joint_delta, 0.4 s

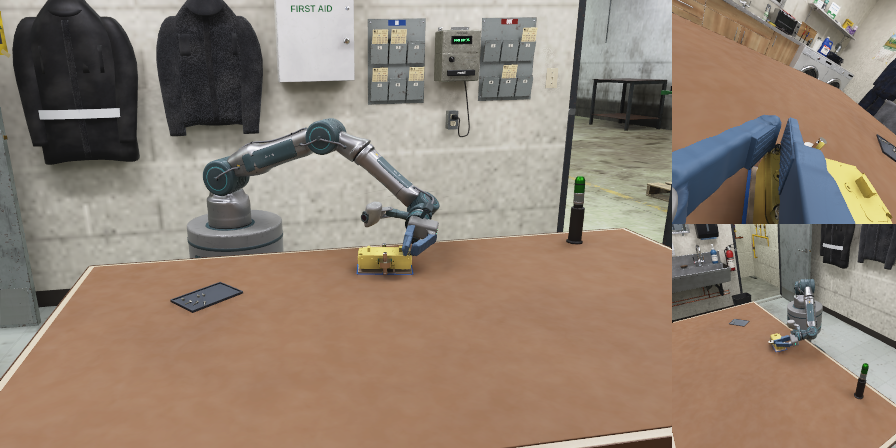R joints -89 63 66 -83 79 -63, 286 714 71, 98 6 -21, 10 -98 19, 6. Torso joints 17. Base. Camera 1638 1038 550, -89 -35 -28, -36 93 -2

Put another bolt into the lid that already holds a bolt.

R500499501500500499515 B500500500
